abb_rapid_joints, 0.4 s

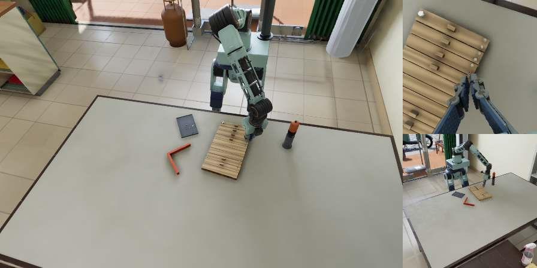R joints 7 59 35 92 -41 55 14, 495 128 61, -17 -10 -98, -54 84 0, 6. Torso joints 397. Base. Camera 1201 130 1025, -57 -20 -80, -23 97 -8
MoveAbsJ [7.2,59.1,35.0,92.4,-41.4,54.6,13.8], vmax, fine, tool0;
g_MoveTo 5.9;
Set_torso [397.0];
Set_base [0.0,0.0,0.0];

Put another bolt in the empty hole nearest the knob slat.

MoveAbsJ [7.3,59.7,35.2,92.7,-42.7,53.9,14.9], vmax, fine, tool0;
g_MoveTo 0.0;
Set_base [0.0,-0.1,0.0];
